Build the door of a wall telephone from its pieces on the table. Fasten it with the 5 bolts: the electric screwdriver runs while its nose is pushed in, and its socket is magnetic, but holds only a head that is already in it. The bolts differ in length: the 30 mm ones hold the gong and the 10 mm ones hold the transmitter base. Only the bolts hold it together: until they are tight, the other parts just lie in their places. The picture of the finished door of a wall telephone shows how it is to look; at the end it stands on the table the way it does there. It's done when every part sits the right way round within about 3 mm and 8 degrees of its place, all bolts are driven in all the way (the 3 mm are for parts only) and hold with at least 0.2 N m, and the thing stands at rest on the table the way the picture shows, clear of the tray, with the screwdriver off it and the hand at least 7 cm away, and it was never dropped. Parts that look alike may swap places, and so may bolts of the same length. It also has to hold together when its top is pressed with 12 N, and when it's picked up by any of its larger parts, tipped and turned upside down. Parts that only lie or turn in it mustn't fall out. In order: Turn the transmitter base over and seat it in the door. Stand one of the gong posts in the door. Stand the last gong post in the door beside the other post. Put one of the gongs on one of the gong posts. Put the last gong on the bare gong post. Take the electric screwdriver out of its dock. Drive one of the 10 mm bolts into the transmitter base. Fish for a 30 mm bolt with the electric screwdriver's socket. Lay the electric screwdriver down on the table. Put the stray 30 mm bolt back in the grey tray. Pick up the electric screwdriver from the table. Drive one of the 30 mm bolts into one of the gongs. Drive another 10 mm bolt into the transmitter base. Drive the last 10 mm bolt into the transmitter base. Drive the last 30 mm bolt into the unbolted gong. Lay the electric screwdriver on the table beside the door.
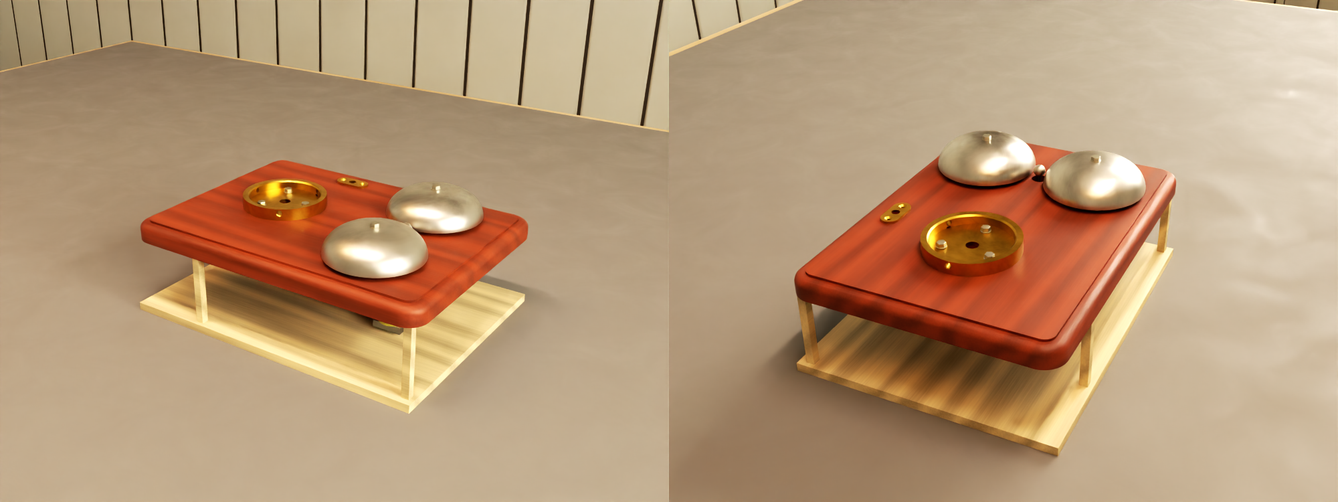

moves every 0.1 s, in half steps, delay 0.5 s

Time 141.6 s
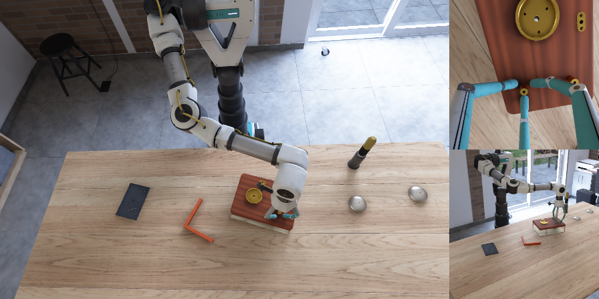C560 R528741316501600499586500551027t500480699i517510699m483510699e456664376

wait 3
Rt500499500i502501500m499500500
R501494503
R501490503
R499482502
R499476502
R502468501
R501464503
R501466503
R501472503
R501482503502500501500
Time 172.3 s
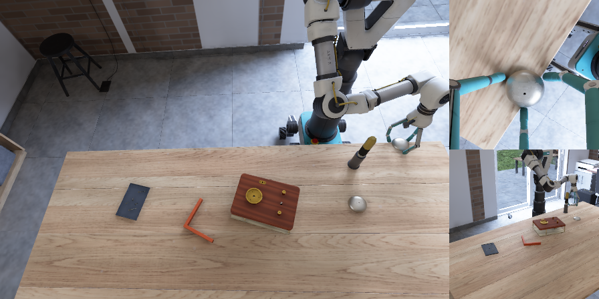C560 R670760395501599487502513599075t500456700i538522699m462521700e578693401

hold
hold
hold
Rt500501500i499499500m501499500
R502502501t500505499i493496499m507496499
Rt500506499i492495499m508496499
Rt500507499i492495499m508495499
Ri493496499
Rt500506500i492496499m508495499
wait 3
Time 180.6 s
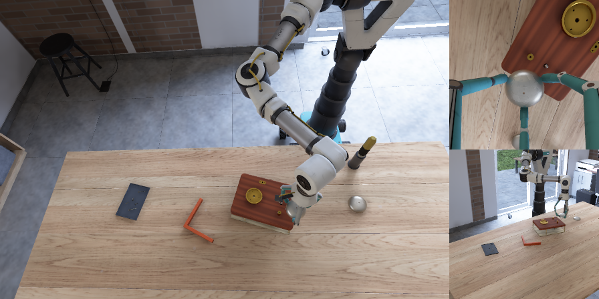C560 R540730316501600500529500596066t500461699i534521699m466520699e509657404

hold
hold
hold
Rt500505499
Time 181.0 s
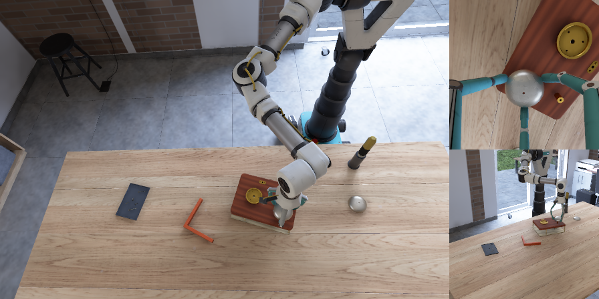C560 R530734316501600500530500595066t500461699i534520699m466520699e506657406

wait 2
Rt500504499m509496499
hold
Ri491497499
R502500501
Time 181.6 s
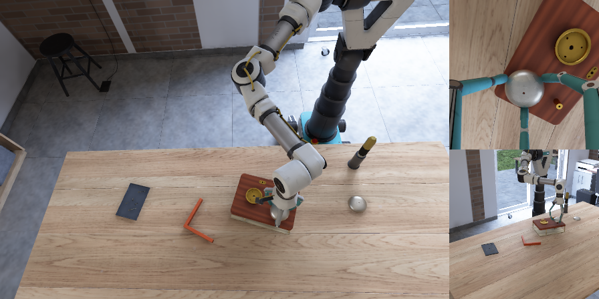C560 R528735316501600500531500595066t500462699i534520699m466521700e506658407

R502502501
R502508501
R504512502
R504516502
R504516502
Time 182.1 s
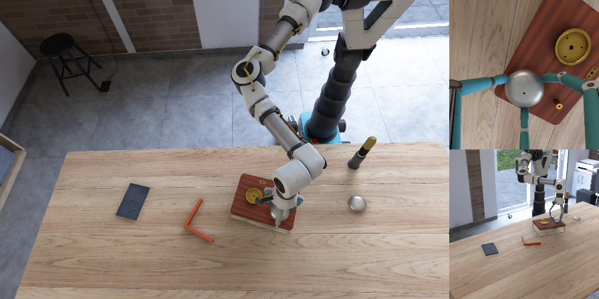C560 R528735316501600500531500595066t500462699i534521699m466521700e506658407

R504514502i492496499
R502510501
hold
Ri491496499
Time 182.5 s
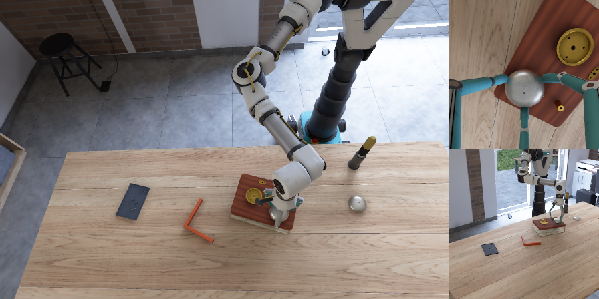C560 R528737316501600500531500595066t500462699i534521699m466521700e506658407

hold
hold
hold
hold
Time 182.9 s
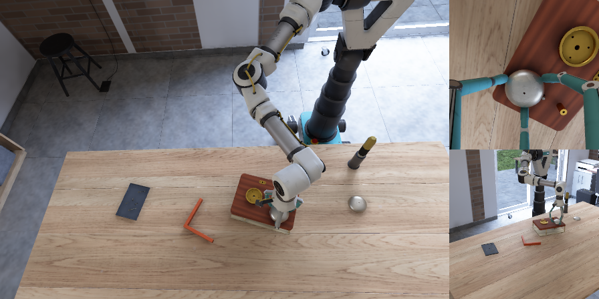C560 R528740316501600500531500595066t500462699i534521699m466521700e507659407

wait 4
R504498502
hold
R505500502
R504500502
R503500503
R501500503
hold
Rm508496499
hold
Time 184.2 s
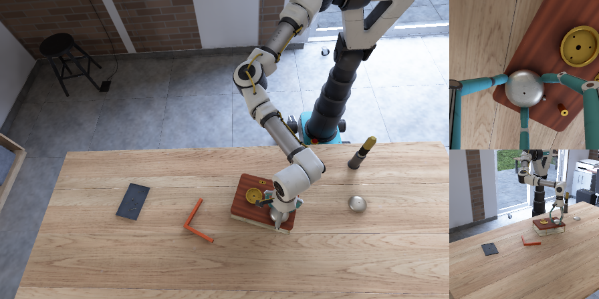C560 R528740316501600500531500595066t500462699i534521700m466521700e507660407

hold
hold
hold
hold
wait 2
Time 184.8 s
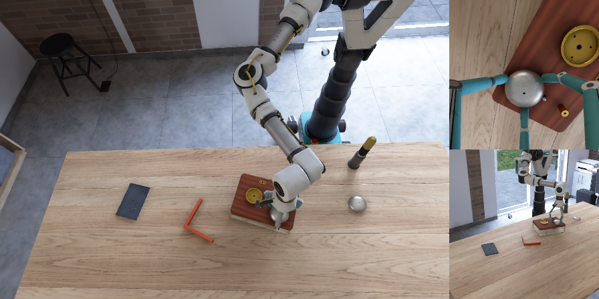C560 R529741316501600500531500595066t500462699i534521700m466521700e507660407

hold
R502496501
R502494501502500501500m509497499
R501494503
hold
R500496504m509496499
R501498503
R501500503
hold
Rm508496499
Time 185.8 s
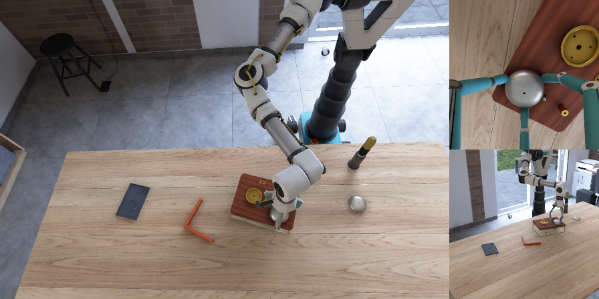C560 R529741316501600501531499595066t500462699i534521700m466521700e508660406

R501498503
hold
hold
hold
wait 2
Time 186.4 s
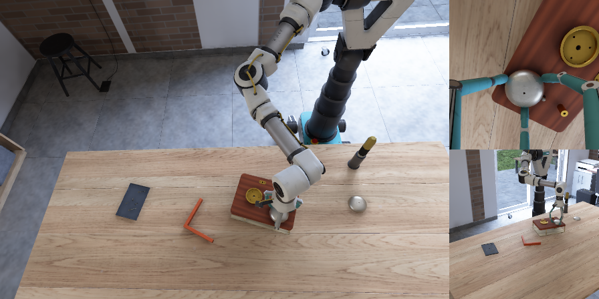C560 R528741316501600501531499595066t500462699i534521700m466521700e508660406

Rt500502500i494497499m506497499
Rt500501500i495498499m505498499
Ri497499499m503498499
Rt500501500i499500500m501500500
Rt500500499i500501500m499500500
Rt500499499i501501500m499501500
Rt500498500i501501500m498501500
hold
Rt500496501i503502500m496503501
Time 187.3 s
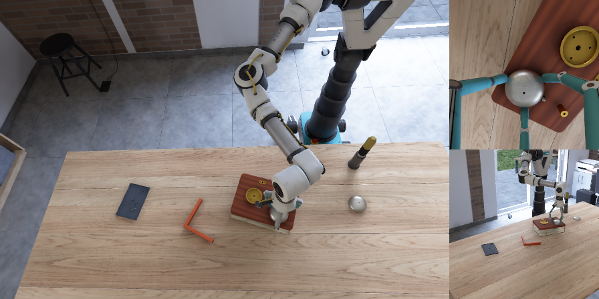C560 R528741316501600501531499595067t500461699i535521699m466521699e508660406

Rt500495501i504502500m494503501
Ri504501500m493503500
Ri502500500
Rt500499500m496501500
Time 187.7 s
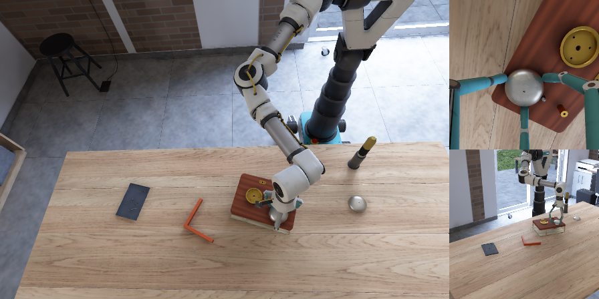C560 R528741316501600501531499595070t500460698i536522700m465521699e508660406

hold
hold
Rm499500500
hold
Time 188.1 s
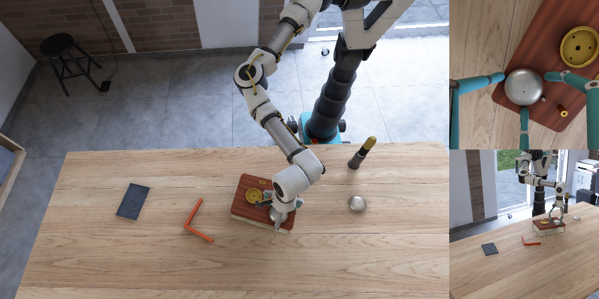C560 R528741316501600501531499595080t500455699i540524700m459524700e508660406

Rm500499500
Rm501500500
Rm501499500
R502494501
R502488501m502499500
R502480501
R503470503
R503460503
R503458503
R504462502
R502474501
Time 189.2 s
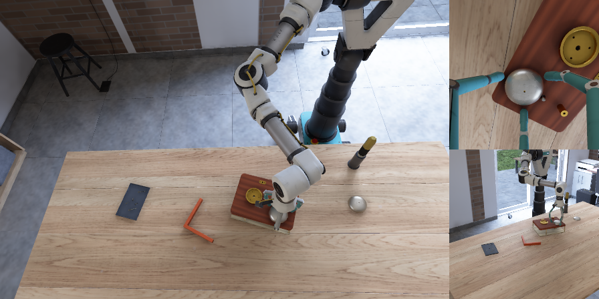C560 R528740316501600501531499595080t500454699i540523700m459523700e508660406

R502484501
hold
hold
hold
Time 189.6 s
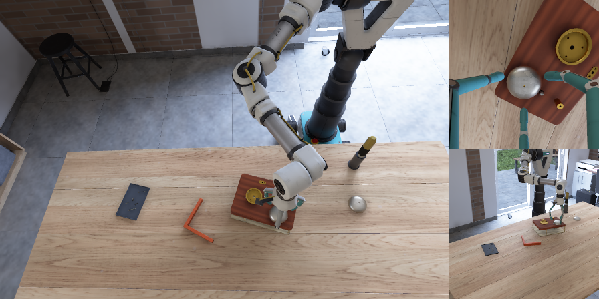C560 R528735316501600501531499595080t500454699i540523700m460523700e507658406

hold
hold
hold
hold
hold
